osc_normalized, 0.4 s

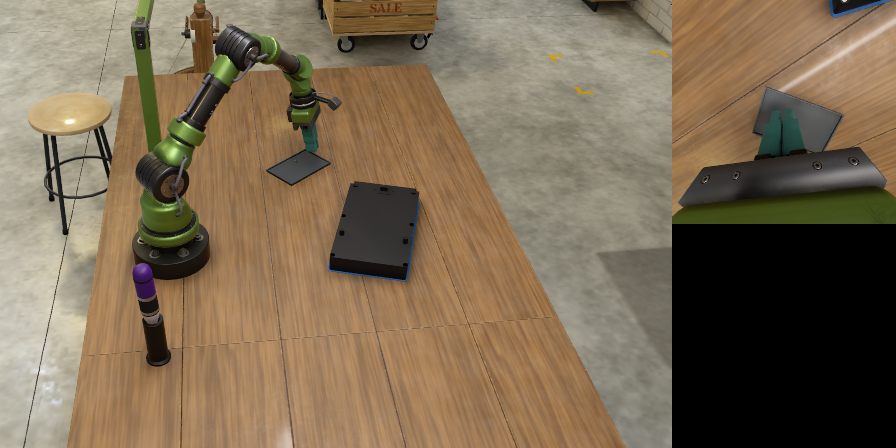R 357 330 829, 17 -3 -99, -36 -93 -3, 6. Camera 143 -1389 1902, 13 78 -61, 99 -14 3

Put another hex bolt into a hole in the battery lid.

[0.204, -0.450, 0.172, -0.174, -0.644, -0.067, 1.00]
